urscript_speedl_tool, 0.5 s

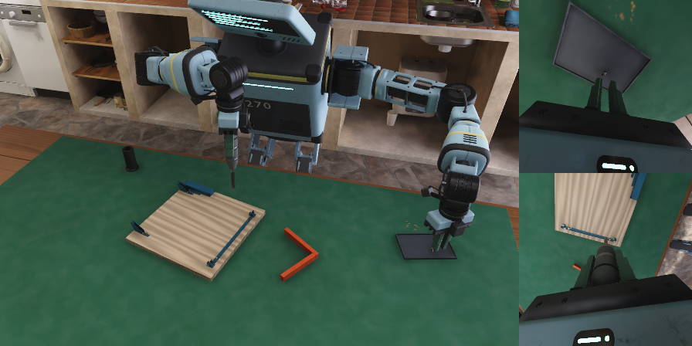R -85 602 907, -4 100 1, 2 -1 100, 35. L 491 852 783, 0 100 0, 95 0 30, 13. Base. Camera 889, -1 60 80, 100 1 0

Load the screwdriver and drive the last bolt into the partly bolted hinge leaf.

speedl(in_tool([0.000, 0.000, 0.000, 0.00, 0.00, 0.00]), a=5) # right
rq_move(197) # right
speedl(in_tool([-0.001, -0.011, 0.015, 0.00, -0.01, 0.30]), a=5) # left
rq_move(236) # left
set_base([0.000, 0.000, 0.000])
